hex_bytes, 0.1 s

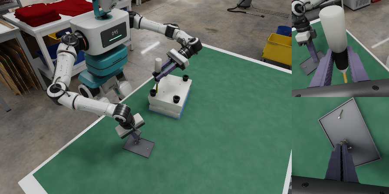R -41 801 536, 22 96 17, -83 28 -48, 2. L 57 562 762, -78 46 -41, -47 -1 88, 29. Base. Camera 840, 0 68 73, 100 0 0

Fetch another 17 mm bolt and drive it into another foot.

7F178582E8E482D6B1FF37E26E18328928107C3FFF800800800
